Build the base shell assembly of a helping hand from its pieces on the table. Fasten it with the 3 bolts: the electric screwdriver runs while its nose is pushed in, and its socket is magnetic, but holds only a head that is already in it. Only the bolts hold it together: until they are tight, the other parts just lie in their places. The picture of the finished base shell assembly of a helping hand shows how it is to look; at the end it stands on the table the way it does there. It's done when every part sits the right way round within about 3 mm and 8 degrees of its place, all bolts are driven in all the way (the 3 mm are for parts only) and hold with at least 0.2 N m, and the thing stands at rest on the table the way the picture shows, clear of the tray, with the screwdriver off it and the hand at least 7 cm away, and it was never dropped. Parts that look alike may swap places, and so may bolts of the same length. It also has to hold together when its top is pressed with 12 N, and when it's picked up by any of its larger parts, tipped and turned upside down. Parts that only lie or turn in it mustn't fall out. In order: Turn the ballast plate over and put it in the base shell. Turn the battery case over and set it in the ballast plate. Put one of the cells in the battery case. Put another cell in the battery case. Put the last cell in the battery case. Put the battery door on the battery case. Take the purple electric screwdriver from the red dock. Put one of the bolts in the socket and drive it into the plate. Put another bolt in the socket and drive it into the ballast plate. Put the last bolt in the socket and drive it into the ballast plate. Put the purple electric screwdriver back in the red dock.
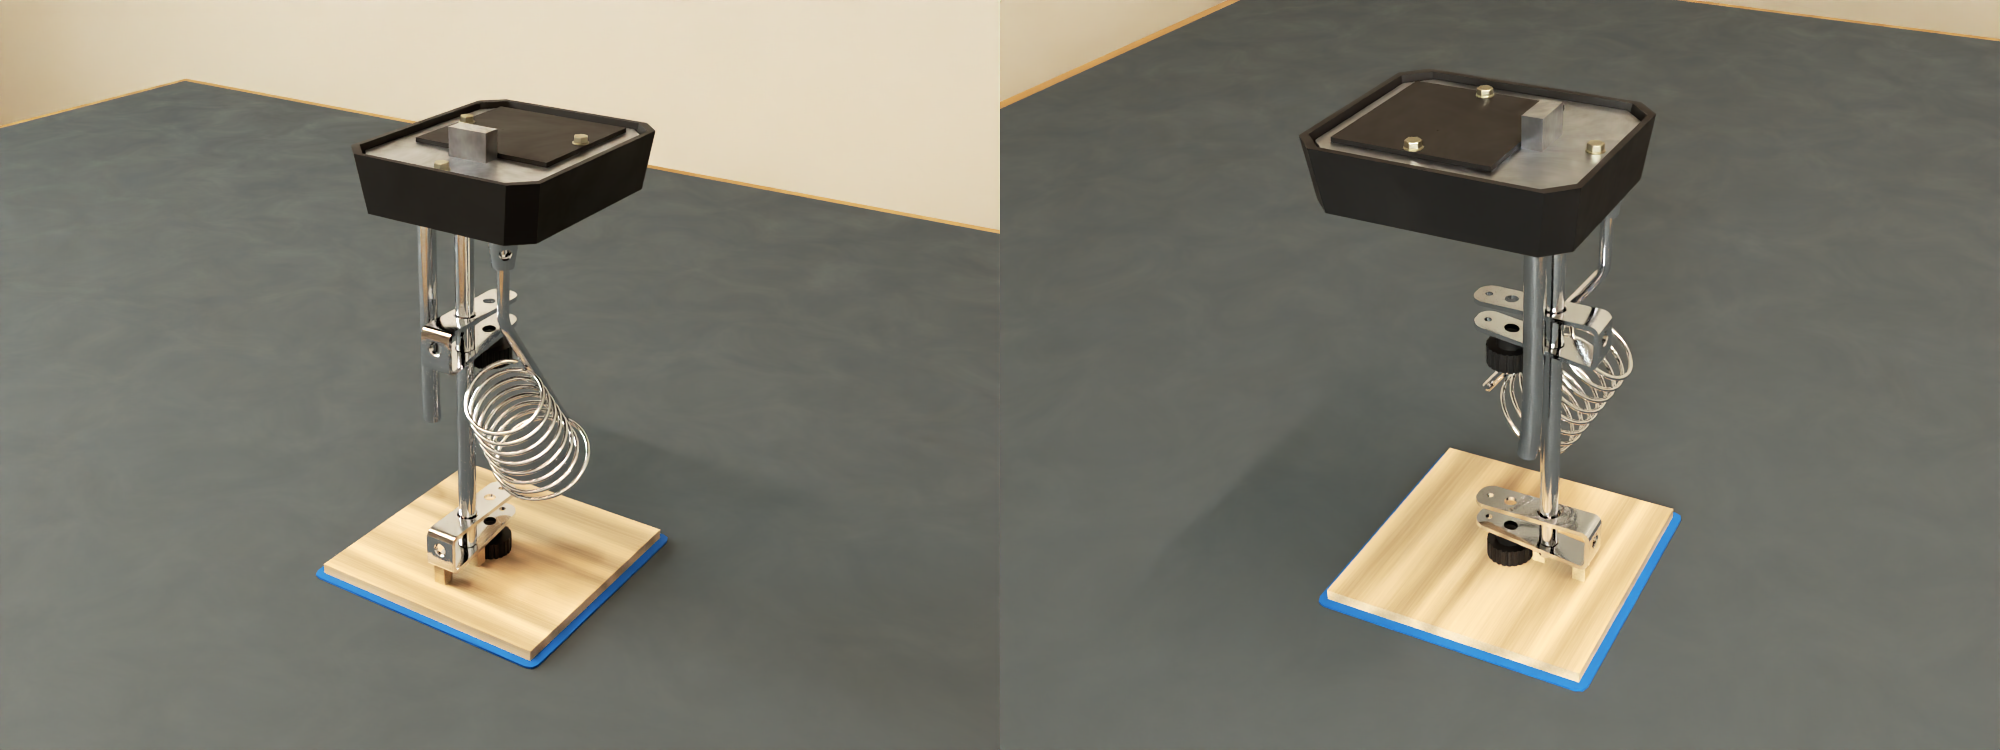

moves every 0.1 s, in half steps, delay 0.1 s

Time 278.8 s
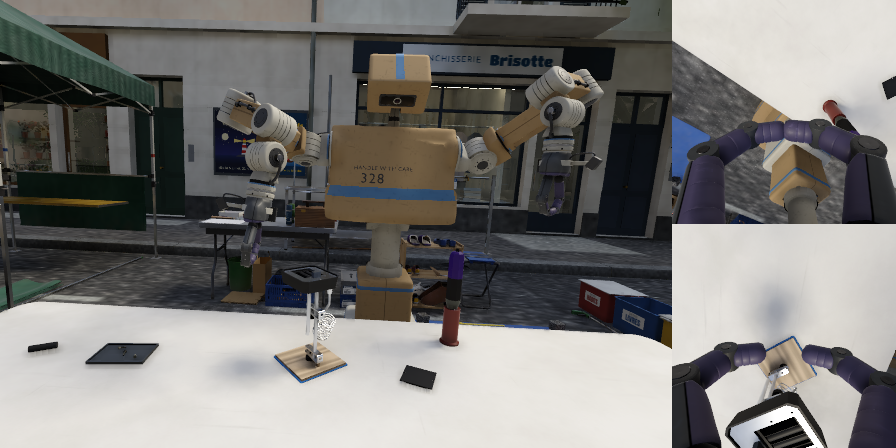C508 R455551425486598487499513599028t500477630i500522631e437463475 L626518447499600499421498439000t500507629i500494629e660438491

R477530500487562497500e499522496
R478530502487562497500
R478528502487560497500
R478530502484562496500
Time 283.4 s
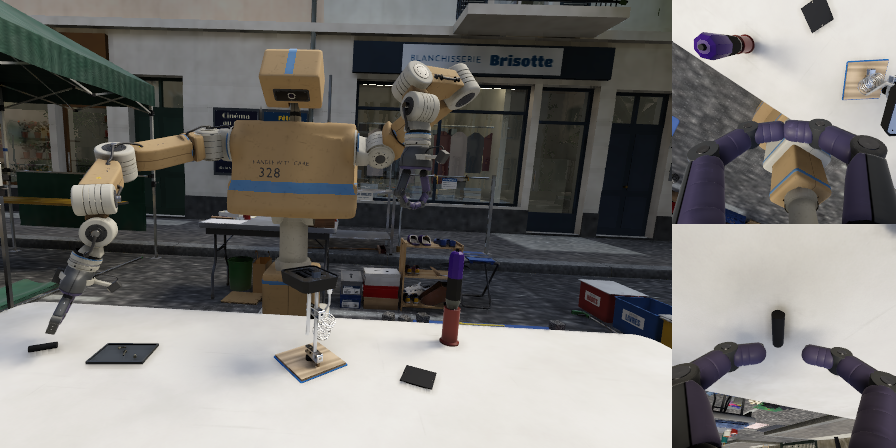C508 R346591425465592481548500412028t500477630i500522631e352497480 L545518449499600499421499439000t500507629i500494629e580438492

hold
hold
hold
hold
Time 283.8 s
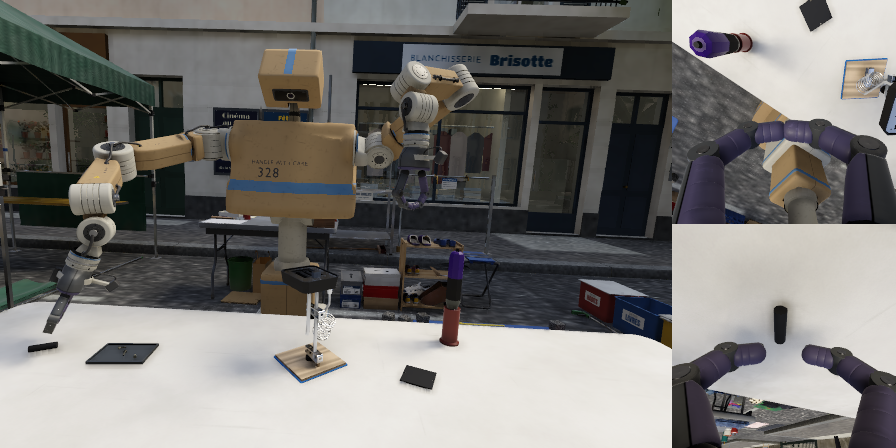C508 R346590425465592481548500412028t500477630i500522631e352497480 L545518449499600499421498439000t500507629i500494629e579438492

hold
hold
hold
hold
hold
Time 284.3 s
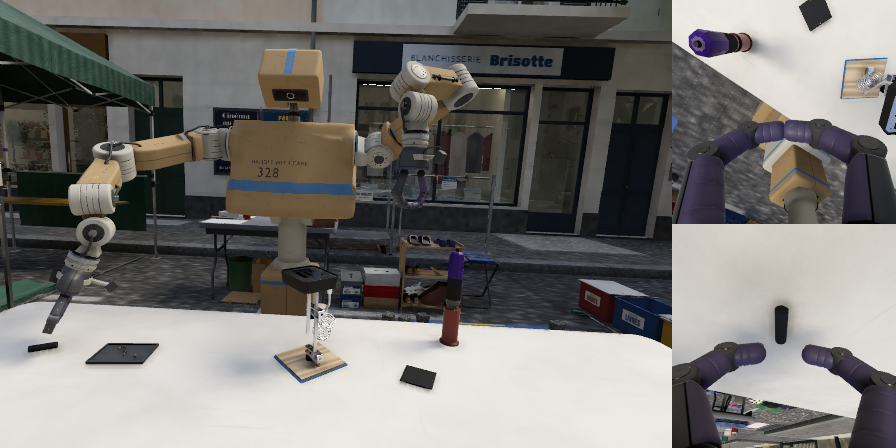C508 R346591425465592481547500412028t500477630i500522631e352497480 L545518449499600499421498439000t500507629i500494629e579437492

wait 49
R500500502
R501508504
R499516504
R499526504
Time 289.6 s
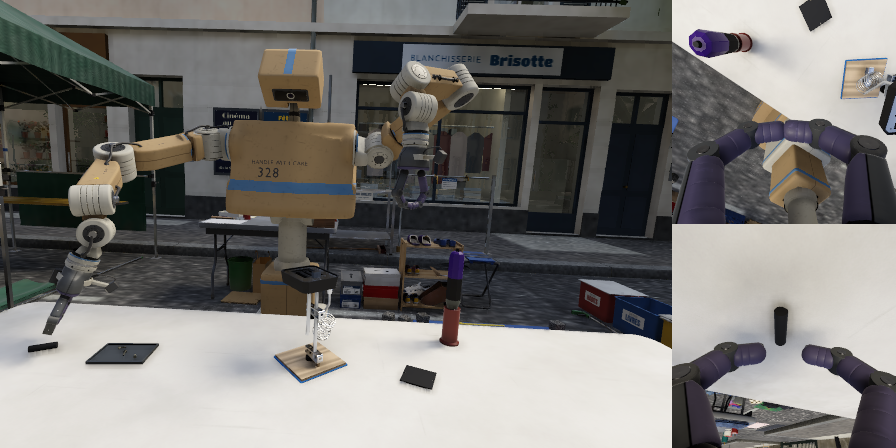C508 R346592425465592482547500412028t500477630i500522631e352497480 L545518449499600499421498439000t500507629i500494629e579437492

R499530504
R499532504
R499526504
R501516504
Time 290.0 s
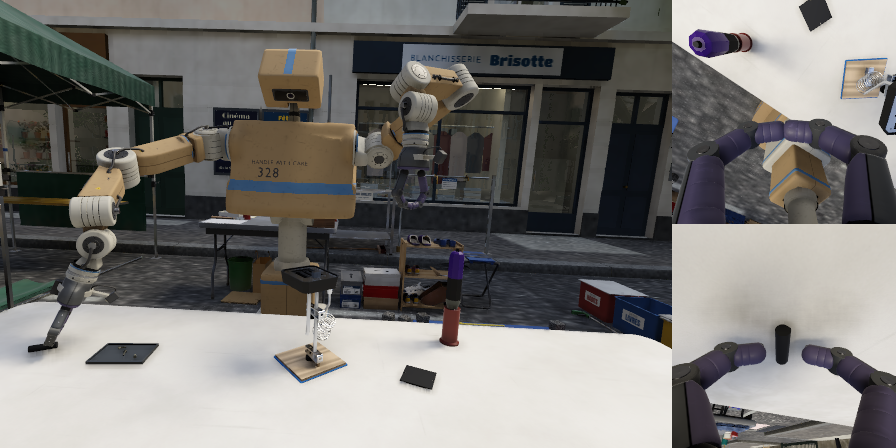C508 R346599426465592482547500412028t500477630i500522631e354501480 L545518449499600499421498439000t500507629i500494629e579437492

R501508504
hold
R500498502
hold
